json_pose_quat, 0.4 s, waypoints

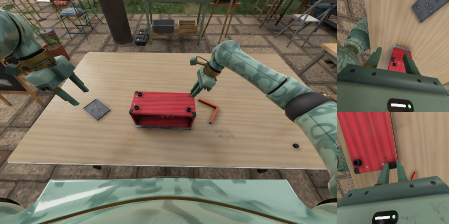R 529 -127 167, -5 38 -92, 100 -2 -6, 21. L 417 327 273, -9 -22 -97, 99 -6 -8, 60. Base. Head 0 57. Camera 141 0 587, 54 0 -84, 0 -100 0
{"right": {"position": [0.529, -0.127, 0.167], "rotation": [0.156, -0.704, -0.683, -0.115], "gripper": 0.021}, "left": {"position": [0.417, 0.327, 0.273], "rotation": [0.047, 0.719, 0.685, -0.109], "gripper": 0.060}, "base": [0.000, 0.000, 0.000], "head": [0.000, 0.996]}

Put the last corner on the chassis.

{"right": {"position": [0.528, -0.124, 0.167], "rotation": [0.159, -0.703, -0.683, -0.117], "gripper": 0.020}, "left": {"position": [0.417, 0.328, 0.273]}}
